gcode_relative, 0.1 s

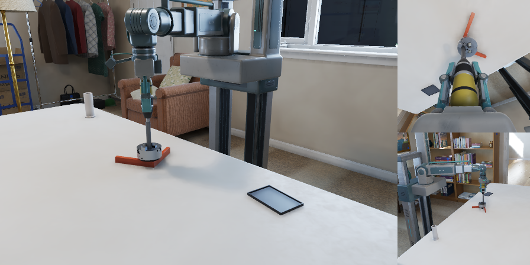R 575 220 190, -1 0 -100, -61 -79 0, 35. Base. Camera 1104 983 405, -66 -68 -31, -72 69 0

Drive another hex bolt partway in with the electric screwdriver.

G91 G1 X0.0 Y0.0 Z2.6 A0.0 B0.0 C0.0 S19.9
